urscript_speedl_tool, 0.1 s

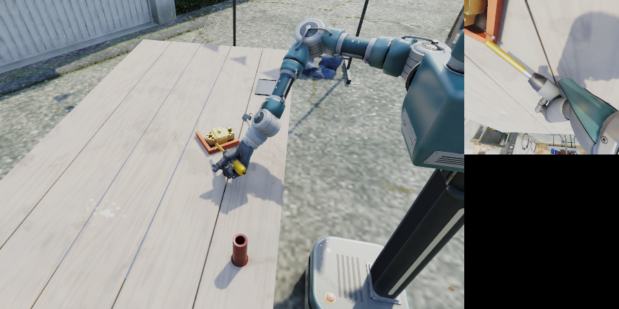R -61 699 678, -91 12 -39, 17 98 -10, 0, tips 10 51 119, 20 37 118, 7 40 72, -10 40 71, -22 38 68. Base. Camera 1538, 0 69 73, 100 1 0

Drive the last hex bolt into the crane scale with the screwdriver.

speedl(in_tool([-0.006, 0.103, 0.016, -0.24, -0.09, -0.21]), a=5)
rq_move(254)
set_thumb([0.000, 0.000, 0.000])
set_index([0.000, 0.000, 0.000])
set_middle([0.000, 0.000, 0.000])
set_ring([0.000, 0.000, 0.000])
set_little([0.000, 0.000, 0.000])
set_base([0.000, 0.000, 0.00])
